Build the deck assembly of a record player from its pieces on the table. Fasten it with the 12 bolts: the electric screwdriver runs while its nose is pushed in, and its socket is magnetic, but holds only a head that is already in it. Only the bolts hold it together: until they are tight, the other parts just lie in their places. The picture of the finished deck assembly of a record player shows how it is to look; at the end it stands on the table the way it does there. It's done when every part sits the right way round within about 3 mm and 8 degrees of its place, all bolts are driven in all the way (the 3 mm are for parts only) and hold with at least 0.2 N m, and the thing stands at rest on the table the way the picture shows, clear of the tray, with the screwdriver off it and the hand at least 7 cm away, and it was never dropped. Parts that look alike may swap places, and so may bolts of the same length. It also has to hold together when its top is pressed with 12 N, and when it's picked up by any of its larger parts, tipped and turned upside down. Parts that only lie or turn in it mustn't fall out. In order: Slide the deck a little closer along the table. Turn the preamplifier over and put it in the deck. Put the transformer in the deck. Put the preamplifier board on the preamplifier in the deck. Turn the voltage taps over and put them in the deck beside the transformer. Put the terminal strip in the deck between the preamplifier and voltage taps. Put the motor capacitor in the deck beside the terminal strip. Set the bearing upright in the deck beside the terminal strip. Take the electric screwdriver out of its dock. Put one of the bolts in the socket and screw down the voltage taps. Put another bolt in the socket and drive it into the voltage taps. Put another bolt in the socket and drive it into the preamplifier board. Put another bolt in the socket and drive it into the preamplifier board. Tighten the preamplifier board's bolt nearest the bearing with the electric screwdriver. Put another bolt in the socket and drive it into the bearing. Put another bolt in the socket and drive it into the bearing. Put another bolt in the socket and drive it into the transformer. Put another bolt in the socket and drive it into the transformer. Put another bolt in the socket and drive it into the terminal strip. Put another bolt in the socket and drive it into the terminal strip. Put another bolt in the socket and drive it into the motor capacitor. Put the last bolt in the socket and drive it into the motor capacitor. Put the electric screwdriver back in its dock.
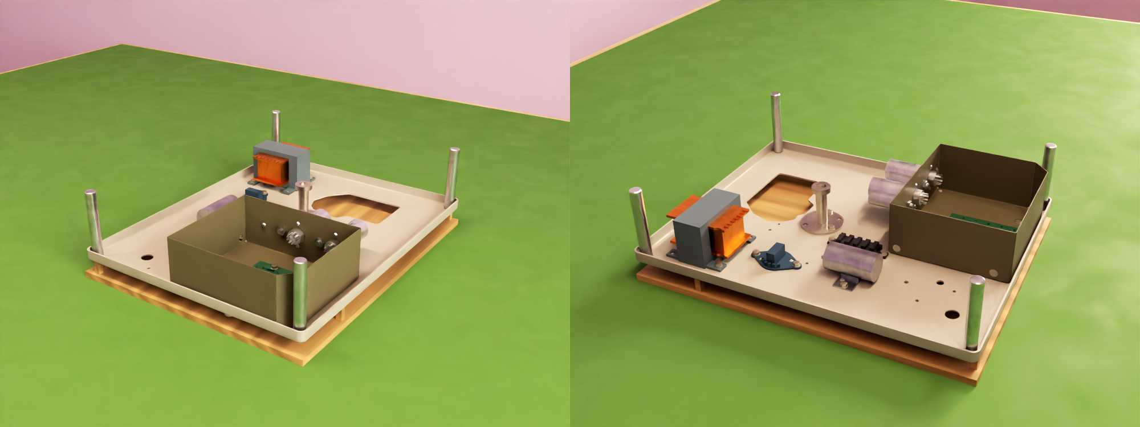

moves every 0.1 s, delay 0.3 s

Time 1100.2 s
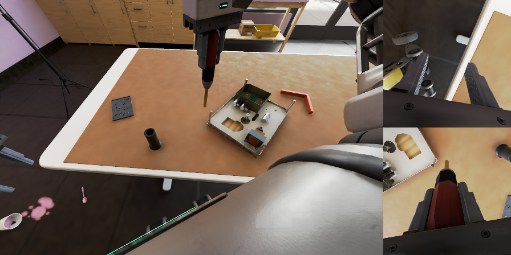C554 R519547334501600501414501448031e587512321 L401581274500600500501500600052e377529206 E475554

R520511506
R509505502
hold
hold
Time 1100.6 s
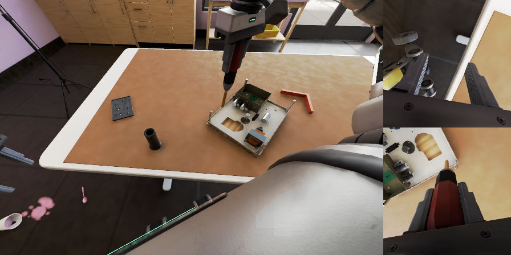C554 R533553339501600501415501448031e598517315 L401581274500600500501500600052e377529206 E475554

hold
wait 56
B500500498
R503499499500501500500 L501500503500501500500 B502500490
R510499498500502500500 L504500509500502500500 B504500477
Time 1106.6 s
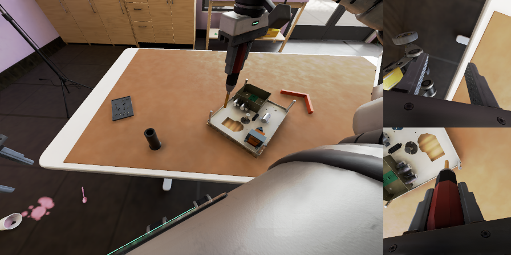C554 R533554339502600501415502448031e598518315 L401581274500600500501500600052e377529206 E475554

R518499496500504500500 L508500516500504500500 B507500461
R523499494500506500500 L511500521500506500500 B510499448
R524499493500506500500 L512500522500506500500 B512499438
R521499494499505500500 L511500519500505500500 B513499431
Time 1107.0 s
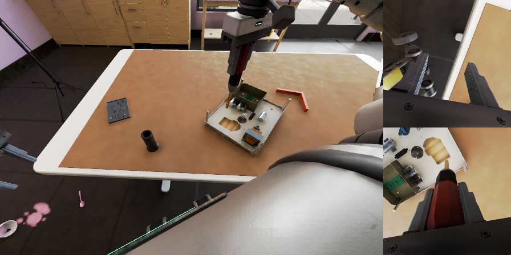C554 R539554337502600501412502452031e600519314 L404581278500600500505500600052e377529207 E475554

R516499494499504500500 L509500514500504500500 B513500427
R511499495500503500500 L506499509500503500500 B513499427
L503500505 B513499430
R500499500 L500500500 B512499436
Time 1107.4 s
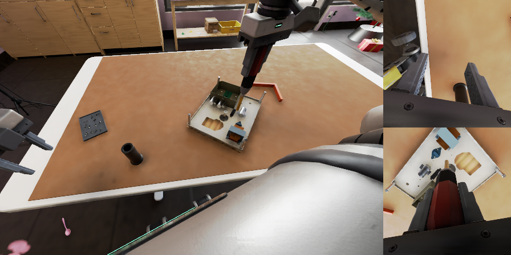C554 R547554335501600500409501458031e606521308 L408581285501600499512501599052e378530215 E475554

R494498502500499499500 L496500494501499500500 B510500444
R488498504500497499500 L493500488501497500500 B508500456
R483499505500495500500e488493512 L491500484500495500500 B505500470
R478499507500494500500 L489500481500494500500 B503500486
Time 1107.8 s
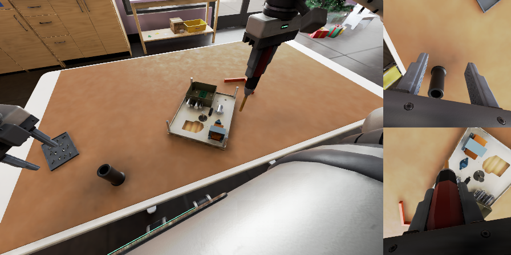C554 R546554335502600500409502458031e607521307 L407581285500600500512500599052e377530217 E475554

R475498507500494500500 L488500478500494500500 B506500497
R477499505500495500500 L489500479500495500500 B515500501
R484499504500497500500 L493501487500496500500 B522500500
R493500504500498500500 L497501495 B519500499
